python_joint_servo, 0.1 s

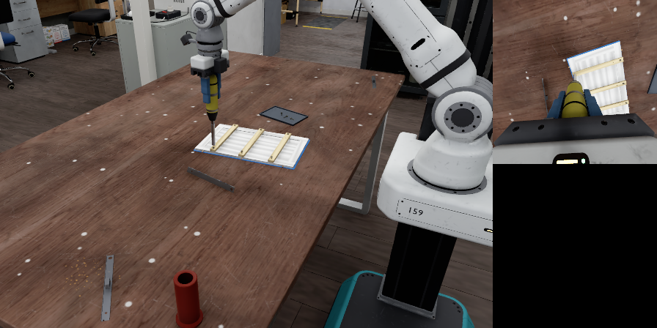R joints 92 40 80 -1 60 5, 36 -626 181, 0 -1 -100, -99 12 0, 34. Torso joints 463. Base. Camera 968 -45 603, -77 -39 -51, -45 89 0
arm.servo_j([1.607, 0.694, 1.400, -0.009, 1.047, 0.088])
arm.gripper.move(0.034)
torso.move(0.463)
base.move(0.000, 0.000, 0.000)

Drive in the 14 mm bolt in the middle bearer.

arm.servo_j([1.608, 0.653, 1.447, -0.010, 1.039, 0.087])
arm.gripper.move(0.001)
